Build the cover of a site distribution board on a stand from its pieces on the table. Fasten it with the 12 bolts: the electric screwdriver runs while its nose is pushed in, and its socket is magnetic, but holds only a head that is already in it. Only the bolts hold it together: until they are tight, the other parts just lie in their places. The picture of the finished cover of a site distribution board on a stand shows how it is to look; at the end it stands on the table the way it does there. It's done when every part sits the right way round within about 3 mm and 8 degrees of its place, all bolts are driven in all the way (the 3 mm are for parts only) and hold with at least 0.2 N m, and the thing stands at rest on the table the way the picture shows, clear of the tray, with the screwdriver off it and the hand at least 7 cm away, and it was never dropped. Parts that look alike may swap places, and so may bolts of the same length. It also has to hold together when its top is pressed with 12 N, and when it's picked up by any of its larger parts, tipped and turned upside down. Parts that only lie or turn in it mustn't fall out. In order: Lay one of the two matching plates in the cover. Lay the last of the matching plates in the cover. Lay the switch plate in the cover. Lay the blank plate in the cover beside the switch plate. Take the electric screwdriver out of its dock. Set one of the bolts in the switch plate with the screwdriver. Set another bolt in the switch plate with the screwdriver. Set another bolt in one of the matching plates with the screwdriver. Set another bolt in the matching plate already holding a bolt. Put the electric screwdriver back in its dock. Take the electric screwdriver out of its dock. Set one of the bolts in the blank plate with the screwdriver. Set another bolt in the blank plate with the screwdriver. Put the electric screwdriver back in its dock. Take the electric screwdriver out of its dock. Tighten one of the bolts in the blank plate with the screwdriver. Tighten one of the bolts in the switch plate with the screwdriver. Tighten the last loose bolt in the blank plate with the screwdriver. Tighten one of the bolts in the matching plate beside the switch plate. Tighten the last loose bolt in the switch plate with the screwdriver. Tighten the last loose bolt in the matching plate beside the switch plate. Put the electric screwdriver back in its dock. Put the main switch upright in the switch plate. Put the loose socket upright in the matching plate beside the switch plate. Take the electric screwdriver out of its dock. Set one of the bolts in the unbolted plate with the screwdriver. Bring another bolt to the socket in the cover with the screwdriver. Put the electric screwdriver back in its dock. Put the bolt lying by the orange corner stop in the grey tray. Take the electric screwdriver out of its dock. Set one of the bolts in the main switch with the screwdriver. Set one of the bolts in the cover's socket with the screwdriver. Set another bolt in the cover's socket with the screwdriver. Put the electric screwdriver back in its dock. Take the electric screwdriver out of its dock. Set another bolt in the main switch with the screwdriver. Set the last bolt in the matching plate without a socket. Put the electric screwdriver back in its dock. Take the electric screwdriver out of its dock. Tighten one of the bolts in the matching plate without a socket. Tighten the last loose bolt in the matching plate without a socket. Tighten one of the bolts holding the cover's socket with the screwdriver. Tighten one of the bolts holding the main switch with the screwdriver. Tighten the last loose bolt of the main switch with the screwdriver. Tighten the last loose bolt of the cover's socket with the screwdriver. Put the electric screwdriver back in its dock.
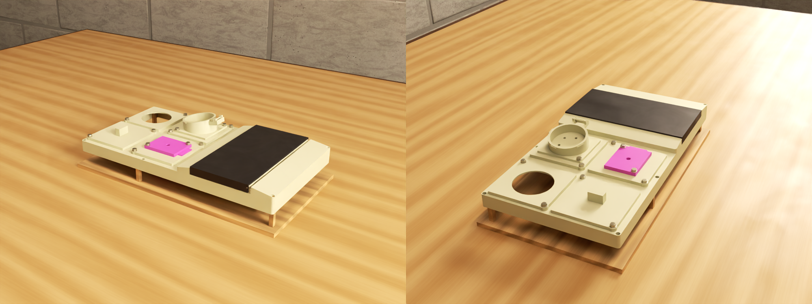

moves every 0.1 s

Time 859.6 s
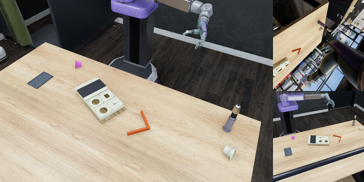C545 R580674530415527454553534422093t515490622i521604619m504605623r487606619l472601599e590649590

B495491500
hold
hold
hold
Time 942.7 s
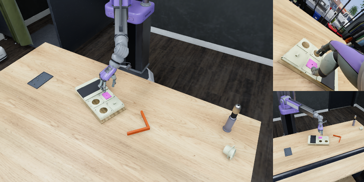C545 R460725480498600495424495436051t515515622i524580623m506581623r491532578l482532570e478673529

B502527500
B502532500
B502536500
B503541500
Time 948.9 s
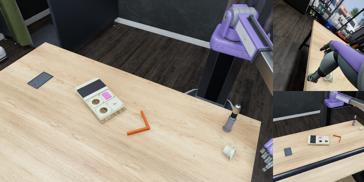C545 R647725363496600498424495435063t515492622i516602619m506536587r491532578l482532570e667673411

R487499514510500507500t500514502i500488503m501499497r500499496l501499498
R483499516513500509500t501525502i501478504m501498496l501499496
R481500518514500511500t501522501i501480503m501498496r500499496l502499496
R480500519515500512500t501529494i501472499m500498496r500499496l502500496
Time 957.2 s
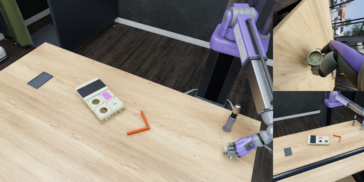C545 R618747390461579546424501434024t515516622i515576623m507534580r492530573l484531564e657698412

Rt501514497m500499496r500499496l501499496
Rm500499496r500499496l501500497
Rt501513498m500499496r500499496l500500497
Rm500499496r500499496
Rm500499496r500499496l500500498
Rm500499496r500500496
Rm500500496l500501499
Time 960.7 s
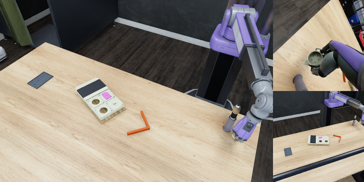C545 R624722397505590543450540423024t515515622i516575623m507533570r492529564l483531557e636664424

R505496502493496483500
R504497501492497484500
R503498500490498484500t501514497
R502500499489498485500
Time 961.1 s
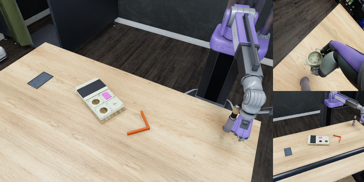C545 R627721396525591533463541416024t516515622i516575623m507533570r492529564l483531557e627663430

R500502498488499486500
R498503497487500486500
R496505496486500487500
R494507496485501488500
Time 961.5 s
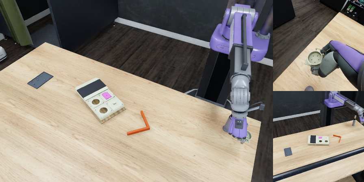C545 R627722394542589517472531409024t516515622i516575623m507533570r492529564l483531557e618668436

R491510496484503488500
R488513497484504489500
R486518497484505491500
R486523497485505492500
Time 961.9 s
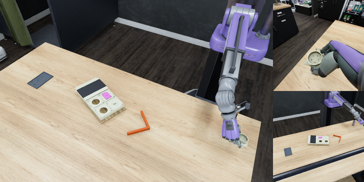C545 R623728391556583495471514405024t516515622i516575623m507533570r492529564l483531557e610680444

R486530498487505494500
R487533499490505496500
R490533500493504497500
R494527500496502498500
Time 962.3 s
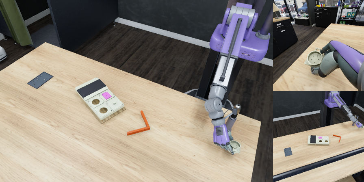C545 R618741389561577479466501406024t516515622i516575623m507533570r492529564l483531557e605697449

R498518500
R499510501
R500504501
hold
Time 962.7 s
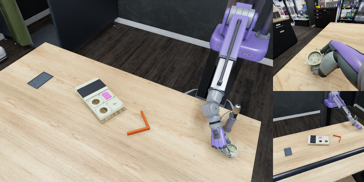C545 R618747389561576478465500406024t516515622i516575623m507533570r492529564l483531557e605703449

hold
hold
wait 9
R500500500501499501500
R500501499503498501500
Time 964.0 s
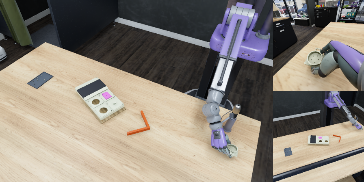C545 R618747389561577479466501406024t516515622i516575623m507533570r492529564l483531557e605702448

R499501499503498501500
R499501499502498502500
hold
R500499501501500500500
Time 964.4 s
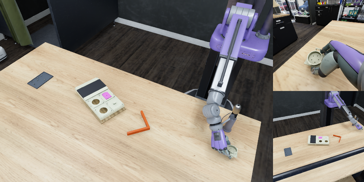C545 R618748388560578483468504405024t516515622i516575623m507533570r492529564l483531557e604702446

R500498501
R500498501500500500500
hold
R500500501
R500501501
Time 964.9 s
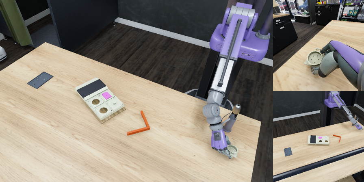C545 R618748388560578483468504405024t516515622i516575623m507533570r492529564l483531557e604702446

R500501501
R500501501
R500501501
R499501501
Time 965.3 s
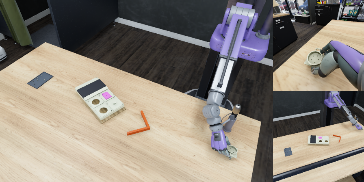C545 R618749388560578483468504405024t516515622i516575623m507533570r492529564l483531557e604703446

R499501501
R499501501t501513498
R500501501
R500498501
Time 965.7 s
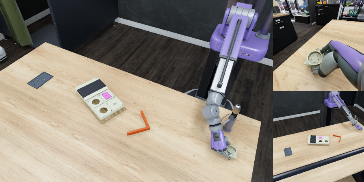C545 R618750388560578483468504405024t516515622i516575623m507533570r492529564l483531557e604703446

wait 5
R500499501t500509499i500493499
Rt500502500i500498500r500500499
Rt500499500i500501500r500500499l500500499
Rr499500500l499500500
Rt500499500i500501500r499500500l500500501
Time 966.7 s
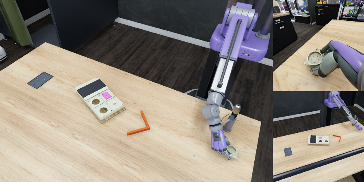C545 R618750388560578483468504405027t516513622i515577623m507533570r492529564l482531556e604703446

Rr500500501l501500501
Rt500496500i500504500r501500500l501500500
Rt500493499i500510499m500500505r500500503l500500502
Rt500491499i500511499m500502509l500500509
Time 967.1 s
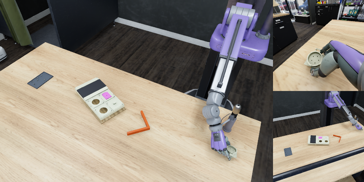C545 R618750388560578483468504405033t516509622i515582623m507533571r492529565l483531557e604703446

Rt500494500m500502509r499502509l500500506
Rt500499501m500503509l500501509
Rt500502500m500502507r500502506l500501505
Rm500501506r500501503l500502504
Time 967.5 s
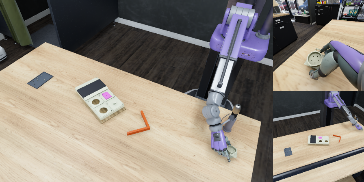C545 R618750388560578483468504405043t516504622i515589622m507535583r492531575l482531566e604703446

Rm499501503r500500502l500501502
Rm499501503r500500502l500501502
Rl500500503
Rm500501502
hold
R497495501
R494491502
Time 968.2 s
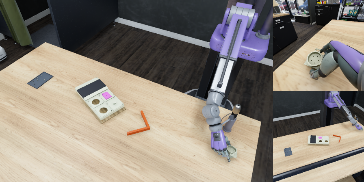C545 R617749388560578483468504405042t516506622i515589622m506537587r492531578l482532570e604703446

R489485504
R485480505m500499499
R486481505
R491487504
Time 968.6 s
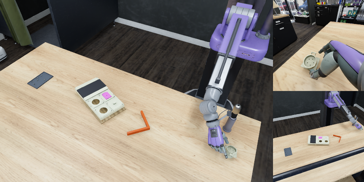C545 R612742390560578483468504405042t516506622i515589622m506536587r492531578l482532570e600697447

R495493502
hold
hold
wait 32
R500498501
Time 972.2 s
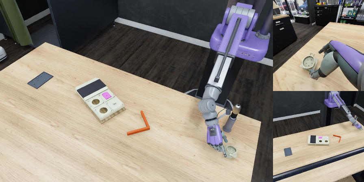C545 R611741390560578483468504405042t516506622i515589622m506536587r492531578l482532570e598696448

R500496501
R500492501
R500484501
R500476501
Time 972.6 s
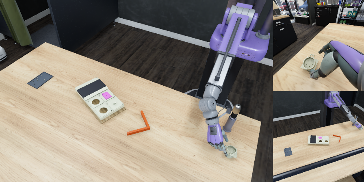C545 R611737390560578483468504405042t516506622i515589622m506536587r492531578l482532570e599693448

R499472501
R499472501
R499476501
R499483501
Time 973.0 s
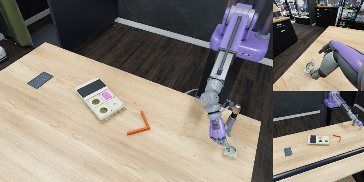C545 R611727390560579483468504405042t516506622i515589622m506536587r492531578l482532570e599683448

R499490501
hold
hold
R500499501
hold
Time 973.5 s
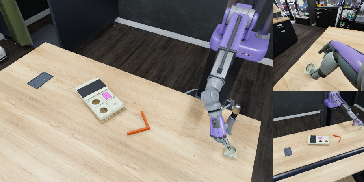C545 R611724390560578483468504405042t516506622i515589622m506536587r492531578l482532570e598682448

B500498500
B502491500
B504479500
B506466500
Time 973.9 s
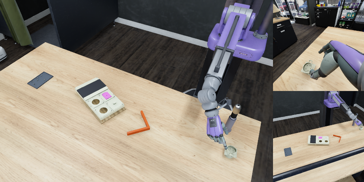C545 R605724392560578483468504405042t516506622i515589622m506536587r492531578l482532570e594682450

B508456500
B509448500
B510441500
B511438500
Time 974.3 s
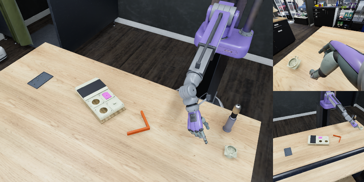C545 R582724400560578483468504405042t516506622i515589622m506536587r492531578l482532570e573682457

B511438499
B511440499
B510444500
B508453500
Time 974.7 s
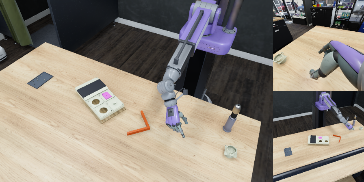C545 R557724408560578483468504405042t516506622i515589622m506536587r492531578l482532570e548682465

B506462500
B505474500
B503486500
hold
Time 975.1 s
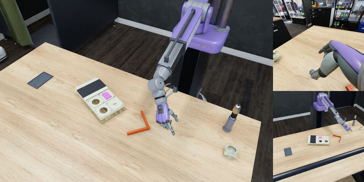C545 R548724411560578483468504405042t516506622i515589622m506536587r492531578l482532570e536682469

hold
hold
hold
hold
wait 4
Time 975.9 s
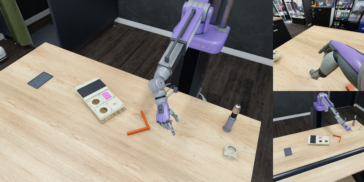C545 R549724411560578483468504405042t516506622i515589622m506536587r492531578l482532570e536682469

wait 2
Rt499497501i501503500m500504508
Rt499492501i504509499m499518524
Rt500488500i506512497m499547534
Rt500488499i506511497m500555526
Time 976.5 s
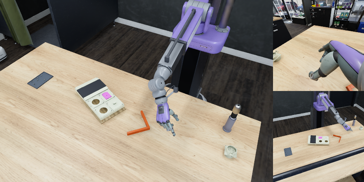C545 R549724411560578483468504405064t515498623i519597621m505556612r492531578l482532570e536682469

Ri505506498m501544511
Rt500496500m501527501
hold
hold
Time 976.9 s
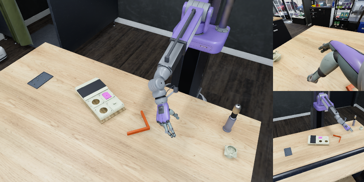C545 R549724411560578483468504405093t515490622i524603619m506603623r492531578l482532570e536682469

hold
R502499500499498501500
R505499499499496502500
R510498497499494503500t500506501i500498501m500497500r500500498l500500499
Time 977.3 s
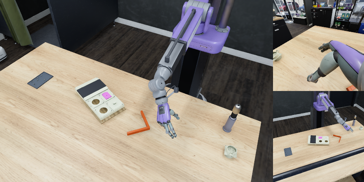C545 R550724410559579484471503404093t515490622i524603619m506605623r492531578l482532570e537682468

R515498495498491504500t500511502i499496502m500495501r500499496l501499497
R520499494497487505500t500517502i499492502m500491501r500499496l502499496
R523499493496484506500t500514501i499493502m500492501r500499496l502499496
R524498492496483507500t501516500i500492502m500491500r500499496l502500496
